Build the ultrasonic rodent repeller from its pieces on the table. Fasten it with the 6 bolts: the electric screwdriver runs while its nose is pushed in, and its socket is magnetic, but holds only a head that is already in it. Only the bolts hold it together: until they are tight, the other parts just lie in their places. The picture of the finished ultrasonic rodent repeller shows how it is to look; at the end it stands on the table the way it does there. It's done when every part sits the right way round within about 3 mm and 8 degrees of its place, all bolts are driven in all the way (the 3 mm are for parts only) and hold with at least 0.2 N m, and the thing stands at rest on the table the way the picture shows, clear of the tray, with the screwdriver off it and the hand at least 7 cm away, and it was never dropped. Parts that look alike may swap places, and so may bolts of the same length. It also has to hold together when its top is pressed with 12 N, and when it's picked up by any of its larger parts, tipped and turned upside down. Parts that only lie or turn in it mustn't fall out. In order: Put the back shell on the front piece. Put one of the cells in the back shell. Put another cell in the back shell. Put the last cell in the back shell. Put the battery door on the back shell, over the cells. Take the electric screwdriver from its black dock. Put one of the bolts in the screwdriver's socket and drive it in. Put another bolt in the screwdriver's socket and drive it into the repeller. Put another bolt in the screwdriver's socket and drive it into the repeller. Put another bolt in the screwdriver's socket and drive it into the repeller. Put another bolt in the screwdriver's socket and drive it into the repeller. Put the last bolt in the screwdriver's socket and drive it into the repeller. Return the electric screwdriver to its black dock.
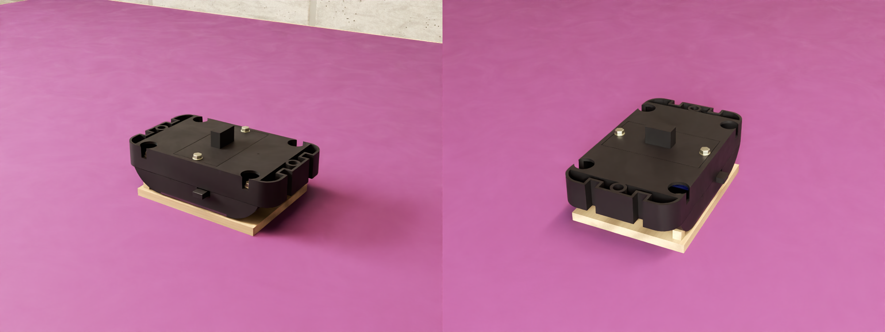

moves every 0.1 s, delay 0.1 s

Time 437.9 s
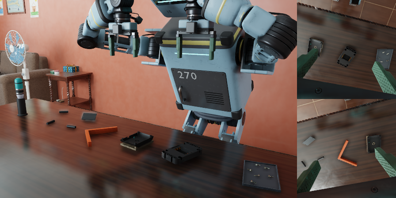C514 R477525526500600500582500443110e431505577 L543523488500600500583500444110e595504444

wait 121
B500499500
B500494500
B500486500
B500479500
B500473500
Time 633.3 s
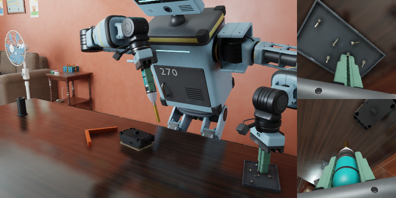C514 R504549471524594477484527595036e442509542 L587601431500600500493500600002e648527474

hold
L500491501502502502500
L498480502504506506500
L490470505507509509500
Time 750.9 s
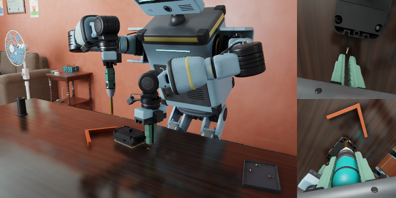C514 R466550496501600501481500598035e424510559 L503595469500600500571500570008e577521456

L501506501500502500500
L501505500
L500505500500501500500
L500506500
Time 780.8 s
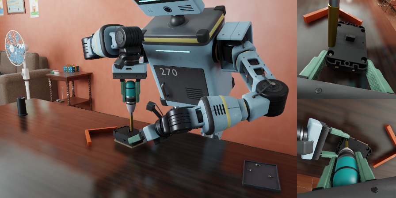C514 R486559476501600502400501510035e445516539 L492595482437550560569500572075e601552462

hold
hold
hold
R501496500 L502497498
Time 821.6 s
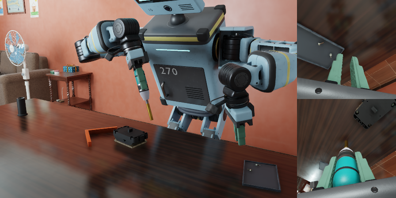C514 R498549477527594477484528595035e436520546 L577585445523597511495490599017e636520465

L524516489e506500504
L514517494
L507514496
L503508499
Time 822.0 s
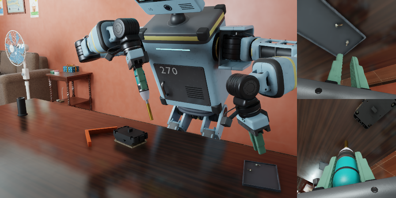C514 R498549477527594477484528595035e436519546 L588590440534594504488500599017e638520467

L501503499
hold
L500500500
hold
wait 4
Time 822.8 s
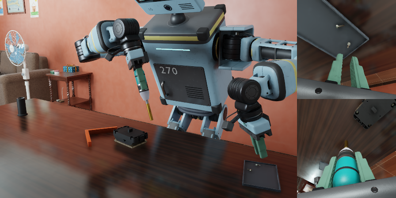C514 R498549477527594477484528595035e436519546 L589592440534594504488500599017e639521467

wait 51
L500501500500500500492
L501504499500501500500
L501508499500502500500
L501513499500503500500
L501514499500503500500
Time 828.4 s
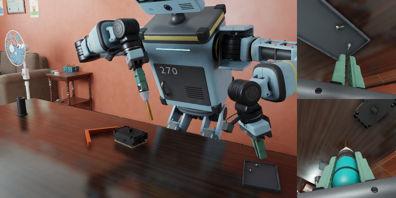C514 R498549477527594477484528595035e436519546 L589594439534594504489500599007e638522467

L500511499
L499507500
L499506501
L500504500
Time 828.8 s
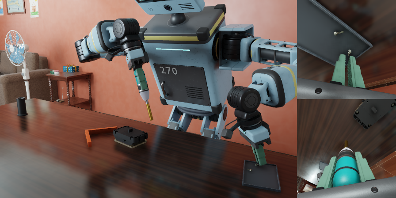C514 R498549477527594477484528595035e436519546 L589599439534594503492500600007e637523467

L500502500
L500501500
hold
hold
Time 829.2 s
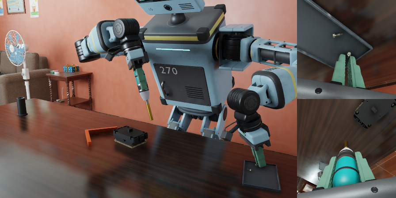C514 R498549477527594477484528595035e436519546 L589600439534594503492500600007e637524467

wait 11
L500501500
hold
hold
L500500500500500500493
hold
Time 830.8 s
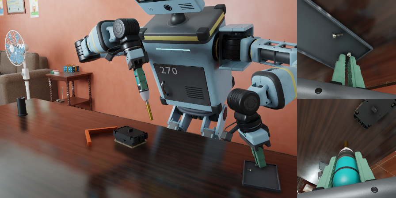C514 R498549477527594477484528595035e436519546 L589600439534594503492500600007e637524467

hold
hold
L500499500
L499489500502503503500
L497476501505505507500
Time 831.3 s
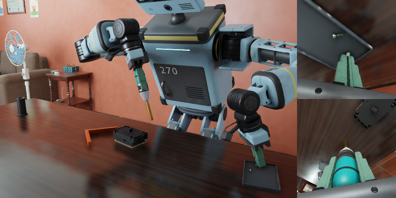C514 R498549477527594477484528595035e436519546 L589600439534594503492500600002e637524467

L488467506508508511500
L477465510510511514500
L463474512511513517500
L454487514511514519500
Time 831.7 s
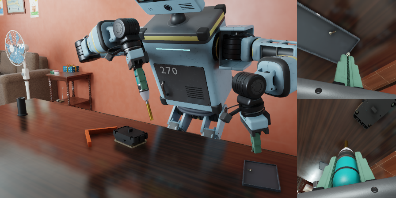C514 R498549477527594477484528595035e436519546 L584588441520597510505489599002e641520469

L448495516510514519500e484500490
L445497517508513518500
L444496516507512518500
L445497516506512518500
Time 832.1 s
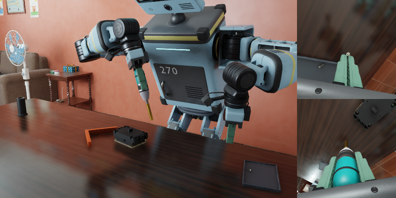C514 R498549477527594477484528595035e436519546 L562584448497597522529479593002e634520465

L445497517505512519500e478506490
L443496519505512520500
L444495518504511519500
L446495516504511519500
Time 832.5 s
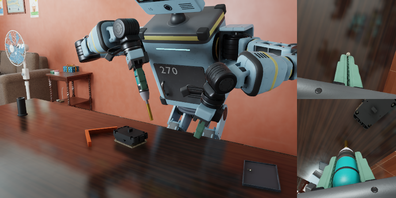C514 R498549477527594477484527595035e436519546 L538582455476591533551483584002e624523460

L448495515503511521500
L452495514502510522500e480514496
L463499514501506515500
L473503514
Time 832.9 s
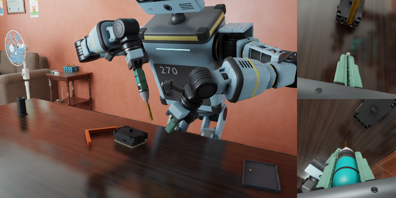C514 R498549477527594477484528595035e436519546 L516580462457580543567497574002e614529458

L482505511500500502500
L490505508
L496504504500500500500
hold
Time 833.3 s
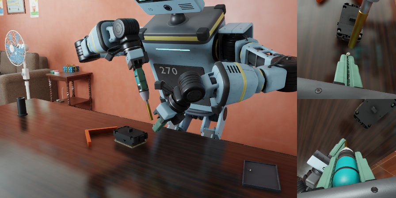C514 R498549477527594477484528595035e436519546 L507581467453577544569500573002e609532457

L500500500
hold
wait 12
R500500500
R501502499
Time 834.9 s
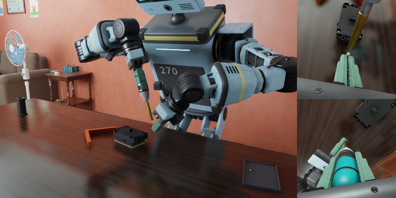C514 R498549477527594477484528595035e436519546 L507582467453577544569500573002e608532457

R502504499499500500500
R502504499
R501504499
R501503499 L500499500
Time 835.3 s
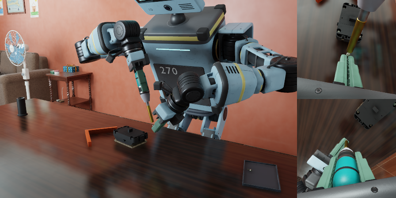C514 R498551476527593476484528595035e436520546 L507582467453577544569500573002e608532457

R501503499
R501502499
R501502500
R501501500
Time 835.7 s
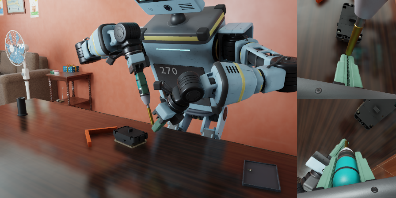C514 R499552476527593477484528595035e436521546 L507581467453577544569500573002e608532457

R501502500
R501502500
R500499500 L500499500
hold
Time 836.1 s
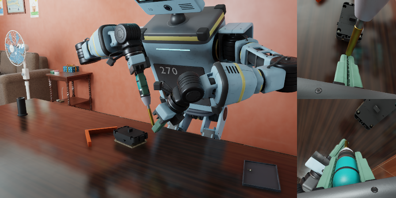C514 R499553476527593476484528595035e436522546 L507582467454577544569500573002e608532457

hold
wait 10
R501501500
R501501500497490503500
R501501500493474507500
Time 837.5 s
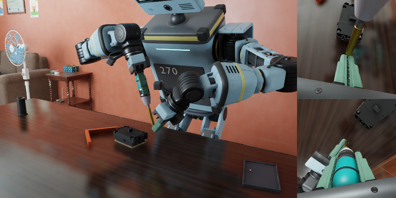C514 R499553475527593476482529594035e436522546 L507582467454577544569500573002e608532457

R500500499491464509500
R500500499490460510500
R500500499489459510500
R501501500489459510500
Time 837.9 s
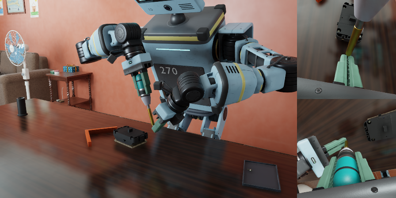C514 R499553475526594478433534566035e437521545 L507581467454577544569500573002e608532457

R501501500489462509500
R501500500490465508500
R500500500494477505500
R501501500498494501500
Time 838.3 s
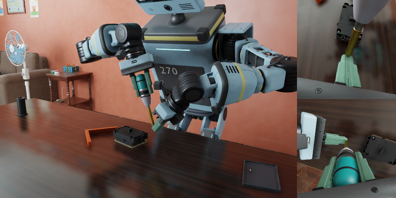C514 R499553475525594478406529517035e438520545 L507581467454577544569500573000e608532457

R501501500501502499500
hold
R500500500
hold
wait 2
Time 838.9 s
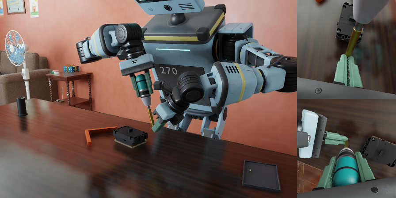C514 R499554475525594478406529517035e438521545 L507581467454577544569500573002e608532457

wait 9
L500500500500500500514
L500500500500500500510
hold
hold
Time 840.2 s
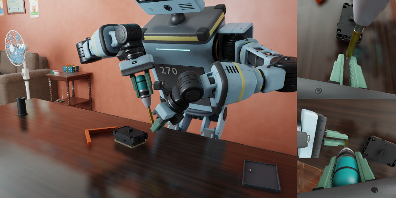C514 R499554475526594479406529517035e438521545 L507581467454577544569500572012e608532457

R500498500 L500500500500500500540
R497492503502500503500 L500500500500500500540
R493485508504499506500 L500500500500500500540
R488487520508498510500 L501500501500500500540
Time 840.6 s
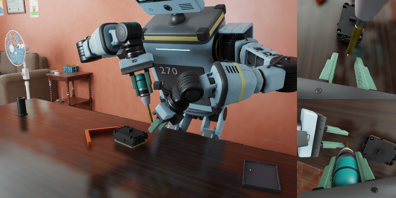C514 R498552476523595481405526518035e438520544 L507581467454577544569500573041e608532457

R483495532511497513500 L500501501500500501540
R481504538512497514500 L494503506503500503529
R483510537512497513500e494488506 L486506513507500507500
R488514526508498508500e494488506 L478509520511499512500
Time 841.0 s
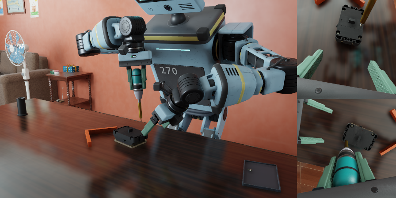C514 R491551489505600497401506516035e437513545 L505582469451574546569500572092e608533457

R494515514 L473511525513499515500
R497514507501500501500 L472515528512500514500
R499509502 L473516526510500511500
R500504500 L479516520506499506500
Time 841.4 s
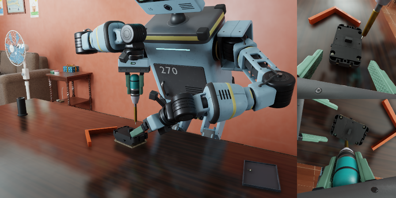C514 R489557495500600502401500515035e434512548 L494588480439554558569500573092e604545460

L486514513
L491510507
L495508505500500500460
L498504502500500500460
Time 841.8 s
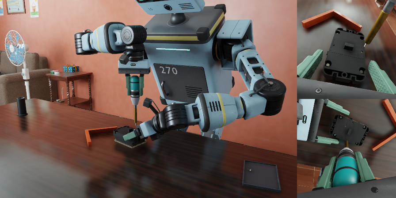C514 R489558495500600502401500515035e434512548 L488593485437550559568500573092e599552462

L499501501500500500460
L500500500500500500460
L500500500500500500490
L500500500500500500490
L500500500500500500490
hold
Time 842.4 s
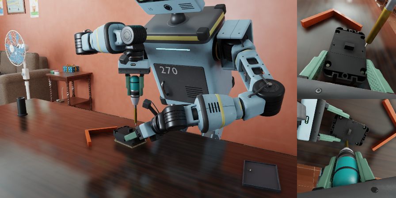C514 R489558495500600502401500515035e434512548 L488594486437550559568500573074e598552463

hold
hold
hold
hold
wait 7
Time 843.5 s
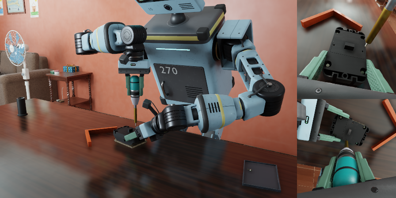C514 R489558495500600502401500515035e434512548 L488594486437550559568500573074e598552463

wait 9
R500501500
R501502499
R501503499
R501503500
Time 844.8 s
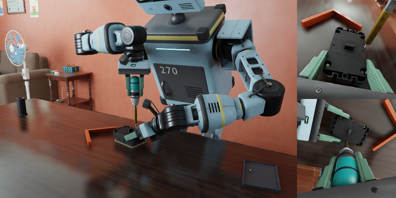C514 R489559495500600502401500515035e434513547 L488594486437550559568500573074e598552463

R500504500
R500504500
R500504500
R500503500
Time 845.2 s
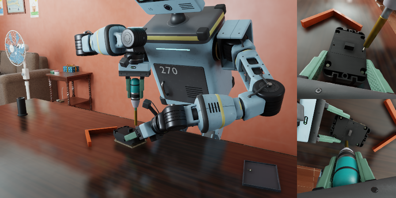C514 R489561495500600502401500515035e435514547 L488594486437550559568500573074e598552463

R500502500
R500502500
R501503499
R500499500
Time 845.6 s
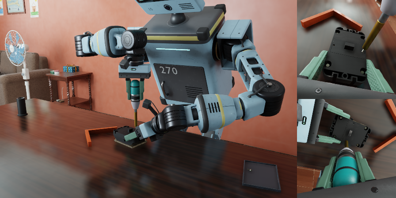C514 R489562495500600502401500515035e434515547 L488594486437550559568500573074e598552463

R500499500
hold
hold
hold
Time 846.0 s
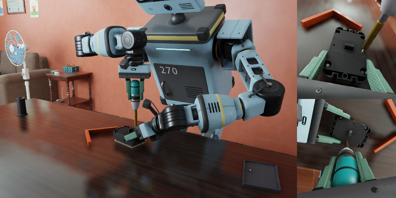C514 R489562495500600502401500515035e434515547 L488594486437550559568500573074e598552463

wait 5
R500500500
R501500501
R501501502
hold
R500500501501500499500
hold
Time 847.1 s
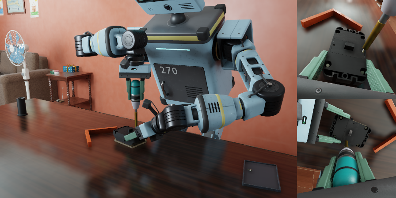C514 R489562495500600501401500515035e434515547 L488594486437550559568500573074e598552463

hold
R500500499
hold
R500500499
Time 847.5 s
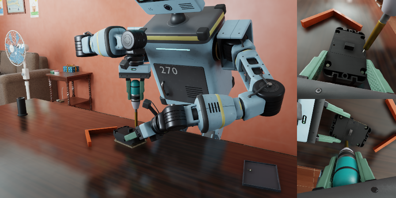C514 R489562495501600502401500515035e434515547 L488594486437550559568500573074e598552463

R500500499
hold
hold
hold
Re500509499
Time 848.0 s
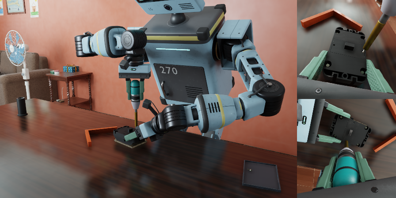C514 R489562495501600503401500515035e435515547 L488594486437550559568500573074e598552463

hold
hold
R500499500
hold
R499499499
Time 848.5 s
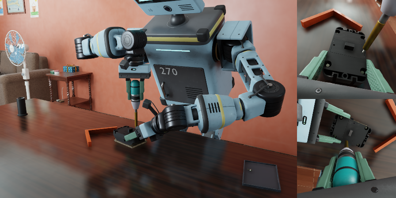C514 R489562495501600502401500515035e435517547 L488594486437550559568500573074e598553462

R499500499
R499500499
hold
hold
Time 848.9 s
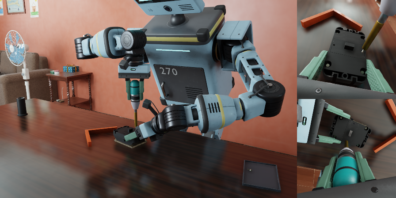C514 R489562494501600502401500515035e435517547 L488594486437550559568500573074e598553462

hold
R501500501
hold
hold
hold
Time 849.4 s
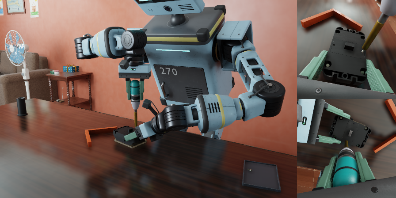C514 R489562494500600502401500515035e435517547 L488594486437550559568500573074e598553462

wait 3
Re501508499
hold
hold
R500499501
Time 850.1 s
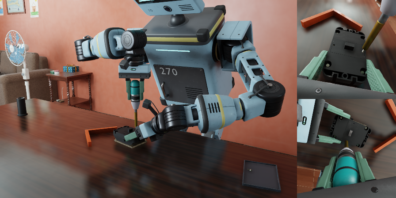C514 R489562494500600502401500515035e435519547 L488594486437550559568500573074e598553462

hold
R499500501
hold
R499500501
